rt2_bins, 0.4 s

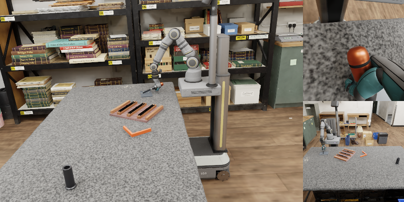R 366 -86 21, 24 -50 -83, -43 71 -56, 0, tips 12 28 101, 17 34 102, 4 36 101. Base. Camera 358 2042 743, 3 -93 -36, -100 -1 -6

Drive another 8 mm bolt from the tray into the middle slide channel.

0 128 128 128 128 128 128 255 128 128 128 128 127 127 128 128 128 128 128 128
